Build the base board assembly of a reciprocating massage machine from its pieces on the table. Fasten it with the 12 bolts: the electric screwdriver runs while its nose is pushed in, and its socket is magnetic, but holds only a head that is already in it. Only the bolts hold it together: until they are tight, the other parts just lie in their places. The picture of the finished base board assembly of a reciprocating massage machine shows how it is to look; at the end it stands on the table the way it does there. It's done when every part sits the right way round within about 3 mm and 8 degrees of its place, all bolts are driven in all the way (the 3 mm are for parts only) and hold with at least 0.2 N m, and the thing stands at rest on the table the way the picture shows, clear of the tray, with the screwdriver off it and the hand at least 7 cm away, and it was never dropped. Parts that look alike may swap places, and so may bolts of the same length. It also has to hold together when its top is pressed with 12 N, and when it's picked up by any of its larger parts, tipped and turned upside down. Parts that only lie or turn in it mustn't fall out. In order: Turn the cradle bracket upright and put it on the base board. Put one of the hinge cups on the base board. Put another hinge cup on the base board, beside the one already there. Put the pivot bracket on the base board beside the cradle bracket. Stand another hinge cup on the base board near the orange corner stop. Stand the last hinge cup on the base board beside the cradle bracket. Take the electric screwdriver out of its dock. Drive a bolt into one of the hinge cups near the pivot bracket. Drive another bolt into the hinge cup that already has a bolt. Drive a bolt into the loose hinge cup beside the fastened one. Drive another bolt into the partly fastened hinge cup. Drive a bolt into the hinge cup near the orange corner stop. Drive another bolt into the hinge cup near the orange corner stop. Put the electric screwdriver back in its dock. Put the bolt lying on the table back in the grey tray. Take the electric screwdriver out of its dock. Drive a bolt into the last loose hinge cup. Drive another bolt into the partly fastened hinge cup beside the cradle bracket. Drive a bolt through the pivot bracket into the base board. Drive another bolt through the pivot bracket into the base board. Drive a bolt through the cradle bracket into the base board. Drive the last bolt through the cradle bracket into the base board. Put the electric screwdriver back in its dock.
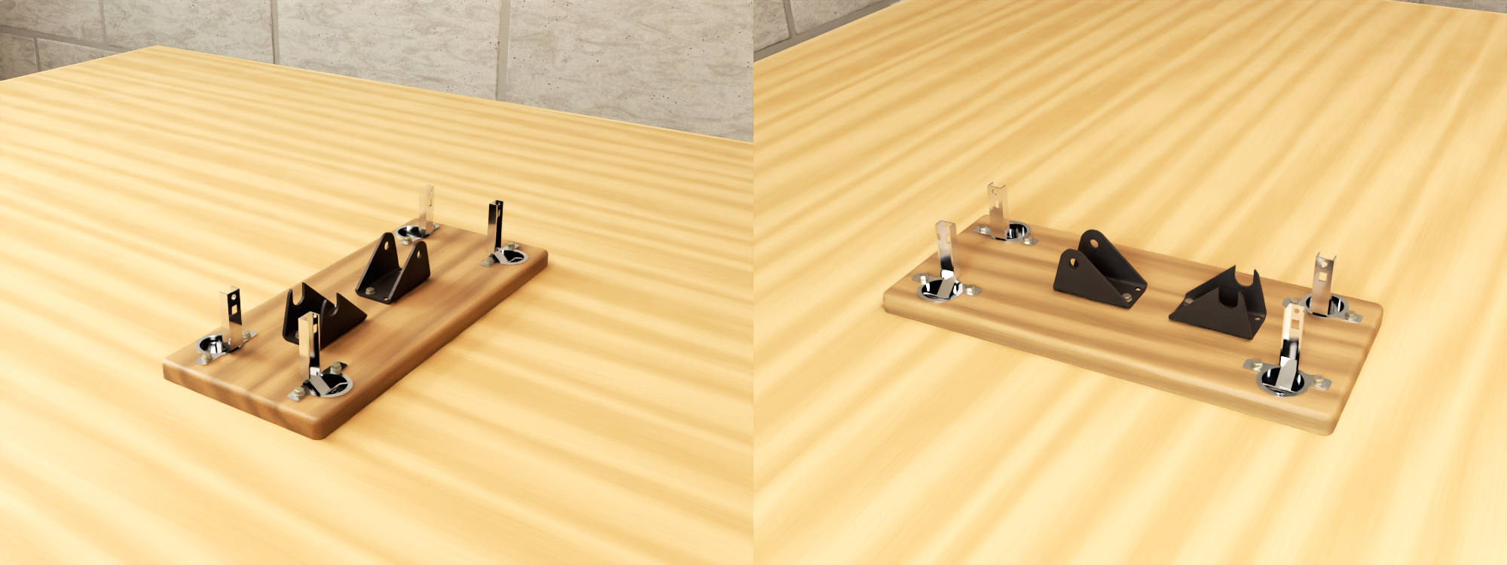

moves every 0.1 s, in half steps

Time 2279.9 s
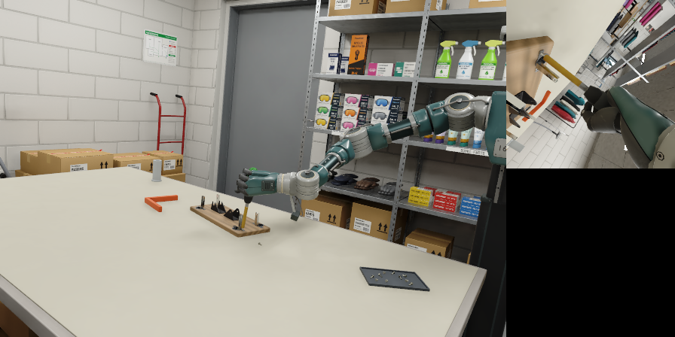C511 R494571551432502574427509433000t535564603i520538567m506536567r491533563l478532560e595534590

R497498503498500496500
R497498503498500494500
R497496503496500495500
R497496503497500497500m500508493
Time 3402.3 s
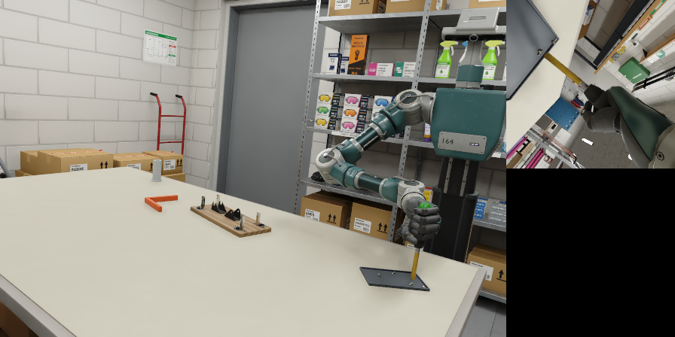C511 R596572466423508437564514424000t535565602i520539567m505537567r490533562l479531560e576557584

Re549552529
Re549544523
hold
hold
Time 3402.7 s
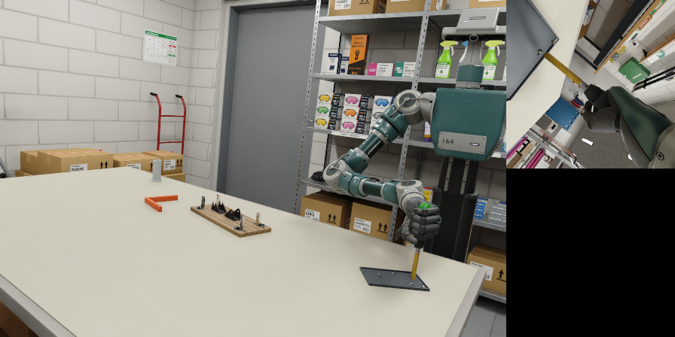C511 R596572466423508437564514424000t535565602i520539567m505537567r490533562l479531560e585565589

hold
hold
Rm500508494
Rr499509493
hold
hold
hold
Rm500507493
hold
hold
Rl500508489
hold
Rr499508492
hold
hold
hold
hold
hold
hold
hold
hold
hold
hold
hold
hold
Rm499507493
hold
hold
hold
hold
hold
hold
hold
hold
hold
hold
Rm500508493
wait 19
Rm500508494
hold
hold
hold
hold
Rm500507493r500508492
hold
hold
Rr499508492
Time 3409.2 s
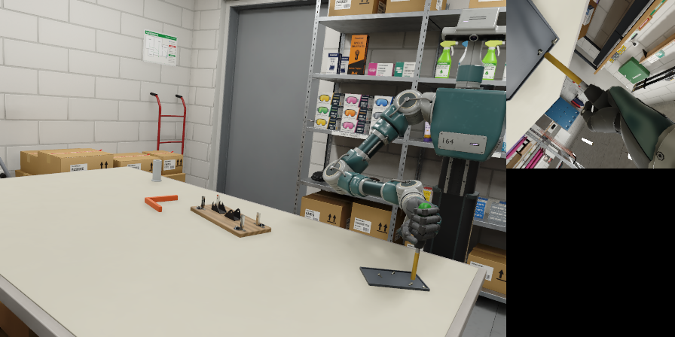C511 R596572466423508437564514424000t535565602i520539567m506537567r490533562l479532560e585565589

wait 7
Rr498508492
hold
hold
hold
Rl500508490
hold
hold
hold
hold
hold
Rr499508493
hold
hold
Rl499508489
hold
hold
Rr500508492
hold
Rm499507493l500508489
hold
hold
Rr499508492
hold
hold
hold
hold
hold
hold
Rr498508492l500508488
Rm500507493
hold
hold
hold
hold
hold
hold
Rr499508493
hold
hold
hold
hold
Rr500508492
hold
Rm500508494
hold
hold
hold
hold
Rr499508493
Rm500507493
hold
hold
Rr498508492
Rl499507489
hold
hold
hold
hold
hold
Rl500508488
hold
R500502500r499508492
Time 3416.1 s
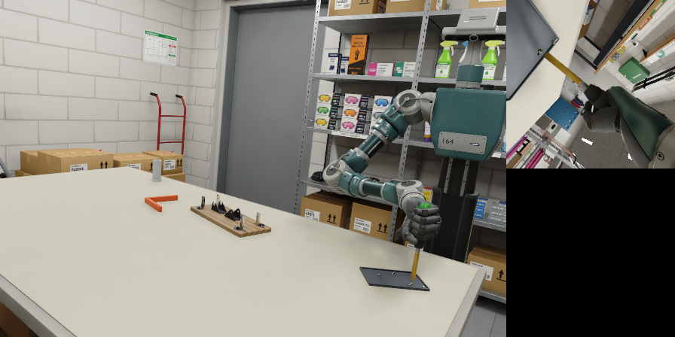C511 R596572466423508437564514424000t535565602i520539567m506537567r490533562l478531560e585565589

R499506498
R499508498
R502508499
R503508501
